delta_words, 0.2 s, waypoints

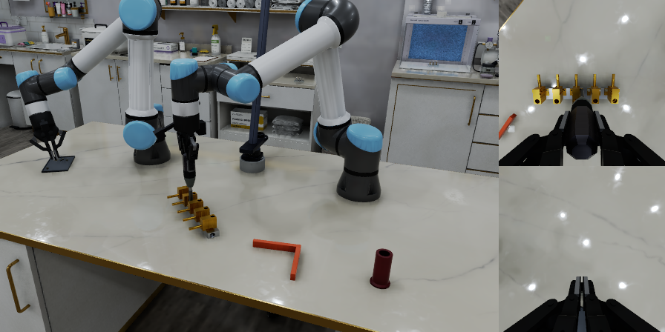R -704 575 1444, 27 93 -24, -86 12 -50, 3. L -178 492 1180, 0 100 0, -44 0 90, 34. Camera 674, 0 39 92, 100 -1 0

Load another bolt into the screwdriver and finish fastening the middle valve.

R right 37 down 6 near 50 tipaway 1 cw 15 tipright 9 close 2 L up 12 away 1 close 34
